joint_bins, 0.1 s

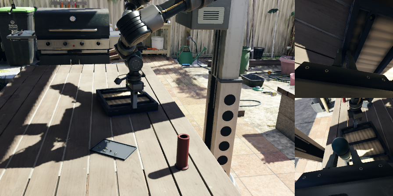R joints 79 44 -122 119 -17 8 -132, 351 -103 199, -19 75 -63, 97 25 0, 36. L joints 66 23 -112 103 -63 -28 2, 383 166 45, 0 0 -100, 25 -97 0, 13. Torso joints 859. Base. Camera 453 1439 543, -10 -93 -34, -99 10 2

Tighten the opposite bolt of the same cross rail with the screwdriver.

125 128 128 127 130 128 126 1 128 128 128 128 128 128 128 0 128 128 128 128
